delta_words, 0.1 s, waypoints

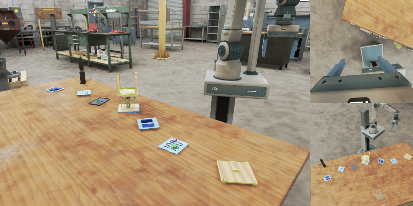R 527 148 985, -1 100 -2, -95 -1 31, 100. Base. Camera 1231, 0 35 94, 100 0 0

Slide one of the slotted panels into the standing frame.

R left 61 down 38 near 23 tipaway 0 B500500500
